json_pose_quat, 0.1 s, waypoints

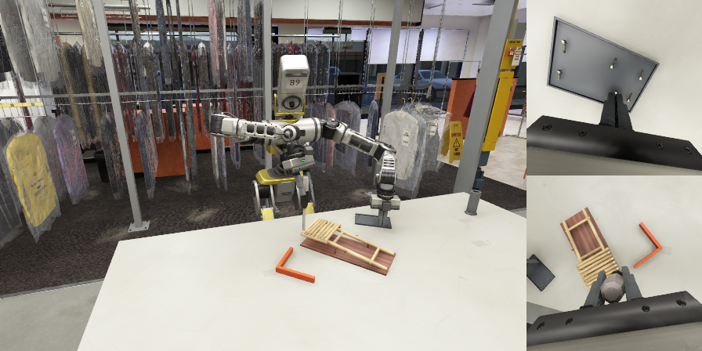R 549 -106 231, 35 17 -92, 42 -91 0, 27. L 488 268 15, 1 0 -100, 38 92 0, 2. Base. Camera 1436 -471 630, -92 22 -34, 24 97 -2
{"right": {"position": [0.549, -0.106, 0.231], "rotation": [0.045, -0.957, -0.212, -0.194], "gripper": 0.027}, "left": {"position": [0.488, 0.268, 0.015], "rotation": [0.003, 0.194, 0.981, 0.001], "gripper": 0.002}, "base": [0.000, 0.000, 0.000]}

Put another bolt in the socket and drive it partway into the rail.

{"right": {"position": [0.549, -0.106, 0.229], "rotation": [0.045, -0.958, -0.211, -0.189], "gripper": 0.000}, "left": {"position": [0.488, 0.269, 0.013], "rotation": [0.003, 0.189, 0.982, 0.001], "gripper": 0.003}, "base": [0.000, 0.000, -0.001]}
